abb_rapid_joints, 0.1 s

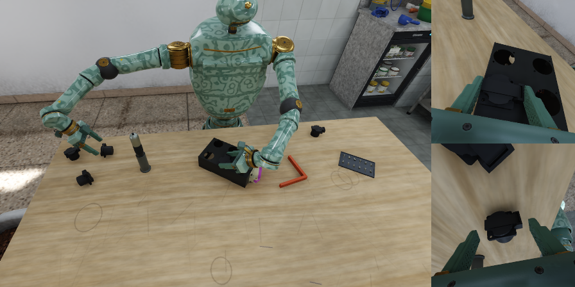R joints 105 83 -123 47 -82 107 8, 345 -648 57, -3 46 -89, -100 -6 0, 78. L joints 76 1 -62 45 143 -108 124, 520 -77 85, -50 -66 -55, -80 60 1, 62. Torso joints 234. Base. Camera 1100 -197 797, -69 9 -72, 12 99 1
T_ROB_R: MoveAbsJ [105.0,82.9,-123.2,46.9,-82.2,107.4,8.0], vmax, fine, tool0;
T_ROB_R: g_MoveTo 77.9;
T_ROB_L: MoveAbsJ [76.1,0.7,-61.7,45.1,143.0,-107.5,124.2], vmax, fine, tool0;
T_ROB_L: g_MoveTo 62.1;
Set_torso [233.7];
Set_base [0.0,0.0,0.0];

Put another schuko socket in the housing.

T_ROB_R: MoveAbsJ [105.1,82.9,-123.2,46.9,-82.3,107.4,8.1], vmax, fine, tool0;
T_ROB_L: MoveAbsJ [76.0,0.5,-62.0,44.9,142.7,-107.5,124.4], vmax, fine, tool0;
T_ROB_L: g_MoveTo 77.1;
Set_base [0.0,0.1,0.0];
